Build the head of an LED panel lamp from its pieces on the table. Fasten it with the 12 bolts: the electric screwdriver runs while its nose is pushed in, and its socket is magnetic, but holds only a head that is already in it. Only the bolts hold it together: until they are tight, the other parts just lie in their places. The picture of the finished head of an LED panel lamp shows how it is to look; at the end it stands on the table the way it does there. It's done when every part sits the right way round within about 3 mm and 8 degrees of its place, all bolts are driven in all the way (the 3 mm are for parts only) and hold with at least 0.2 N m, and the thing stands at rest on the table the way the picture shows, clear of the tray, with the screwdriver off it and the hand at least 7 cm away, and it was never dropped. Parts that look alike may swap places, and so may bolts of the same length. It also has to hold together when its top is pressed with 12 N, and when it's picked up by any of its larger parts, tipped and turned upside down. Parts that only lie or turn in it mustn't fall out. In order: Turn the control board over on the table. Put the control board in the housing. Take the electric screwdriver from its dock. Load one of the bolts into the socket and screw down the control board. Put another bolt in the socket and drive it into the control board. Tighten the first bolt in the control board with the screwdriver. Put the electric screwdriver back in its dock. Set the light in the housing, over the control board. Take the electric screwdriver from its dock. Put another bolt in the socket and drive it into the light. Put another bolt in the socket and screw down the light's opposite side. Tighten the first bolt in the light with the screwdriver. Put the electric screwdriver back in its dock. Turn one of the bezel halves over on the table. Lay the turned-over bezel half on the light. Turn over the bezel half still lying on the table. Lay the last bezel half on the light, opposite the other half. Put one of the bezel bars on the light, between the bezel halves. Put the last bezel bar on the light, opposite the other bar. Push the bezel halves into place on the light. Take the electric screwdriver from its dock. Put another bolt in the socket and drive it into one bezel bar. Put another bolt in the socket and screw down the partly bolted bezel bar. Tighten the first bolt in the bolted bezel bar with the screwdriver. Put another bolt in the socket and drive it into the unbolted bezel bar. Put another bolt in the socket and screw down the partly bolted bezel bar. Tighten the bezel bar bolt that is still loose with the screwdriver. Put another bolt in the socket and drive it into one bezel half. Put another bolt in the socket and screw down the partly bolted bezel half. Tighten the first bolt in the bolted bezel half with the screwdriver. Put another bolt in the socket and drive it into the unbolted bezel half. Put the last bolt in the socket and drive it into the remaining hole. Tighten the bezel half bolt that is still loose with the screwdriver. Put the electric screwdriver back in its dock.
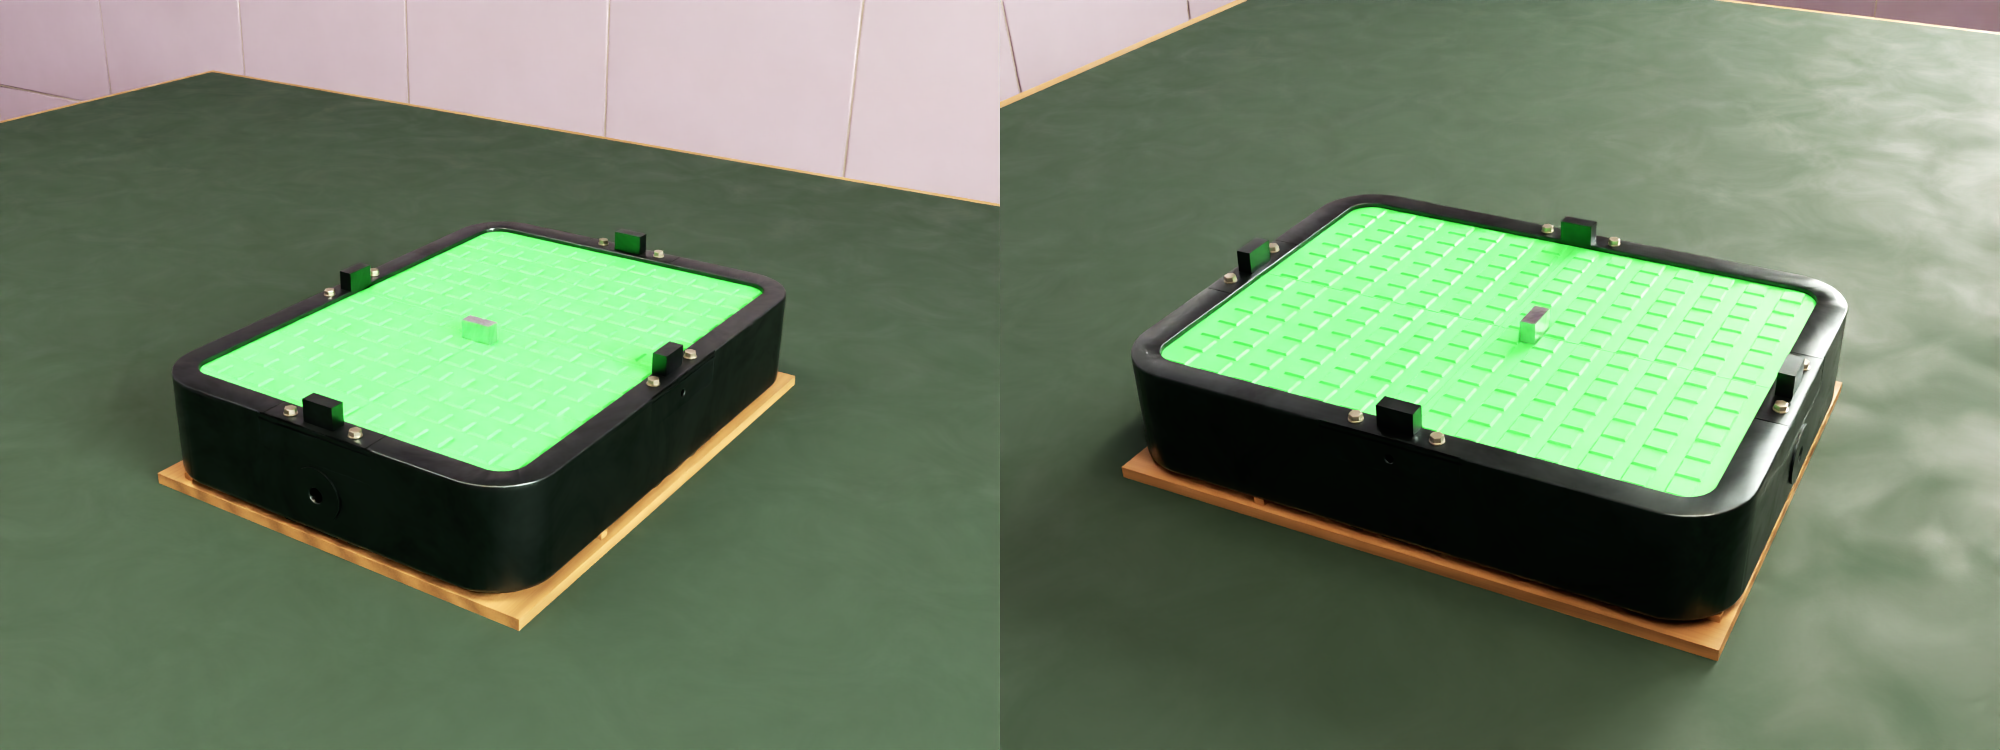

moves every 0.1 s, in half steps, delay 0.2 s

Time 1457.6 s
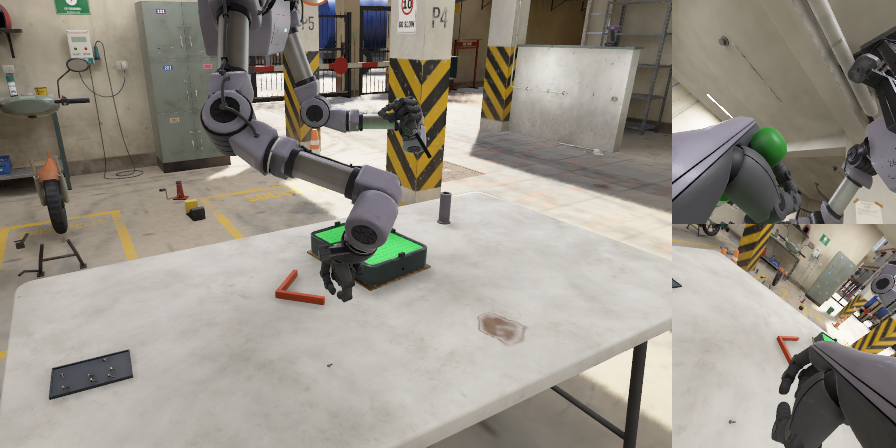C522 R496623460500600501459500591002t515534608i522558610m505544575r489540566l473538559e446543475 L528551590424483438449575542000t515477624i519470616m505456577r489461575l473463573e476563643

R502558500e498558500 L500558500e500560500
R500564500e499566498 L500562500e500568500
R500568500e495572495 L502566500e498578500
R502568500e490578489 L502568500e498590500
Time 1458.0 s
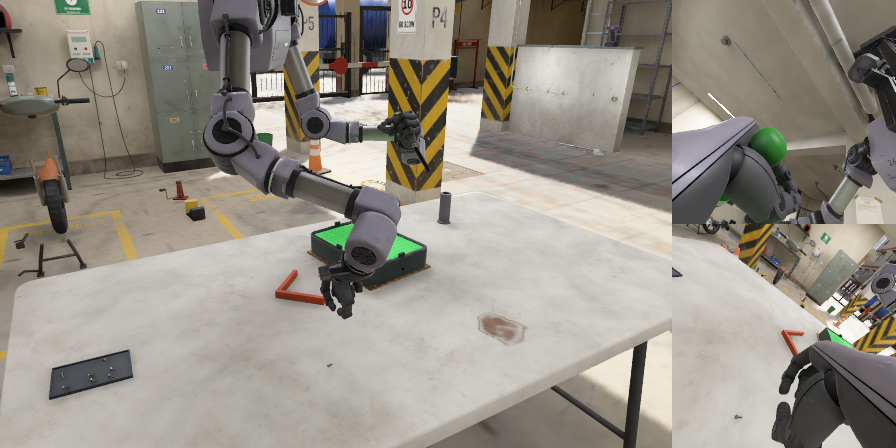C522 R496635460500600500459500591002t515534608i522558610m505544575r489540566l473538559e447554476 L527562590424482437448575542000t515477624i519470616m505456577r489461575l473463573e476572643

R502566499e487582485 L502566500e496598501
R502564499e484584480 L502562499e494604501
R502556499e479582474 L502554499i499517485e492606500
R502546499e476576472 L502544499e490602500
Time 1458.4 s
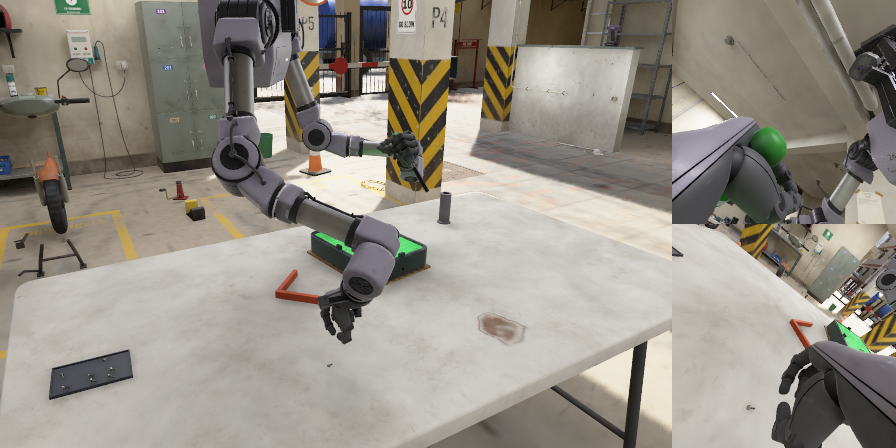C522 R495649460501600500459501591002t515534608i522558610m505544575r489540566l473538559e449566478 L527576590425482437448574541000t515477624i519470616m505456577r489461575l473463573e477582643

R502536499e476566472 L502534500e490592500
R502520499e478550472 L504518501e492576500
Re481532475 Le492556500
L502500499
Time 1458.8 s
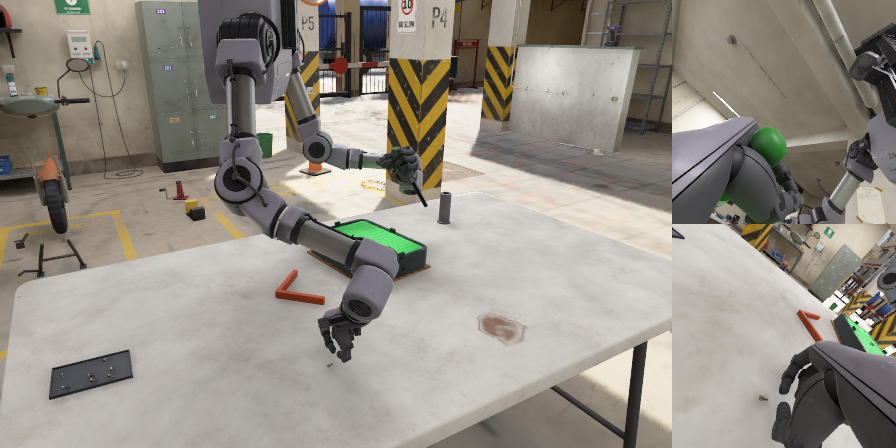C522 R495658460501600500459501591002t515534608i522558610m505544575r489540566l473538559e448575477 L527585590424482437448575542000t515477624i519470616m505456577r489461575l473463573e477592643

hold
hold
hold
R500502500
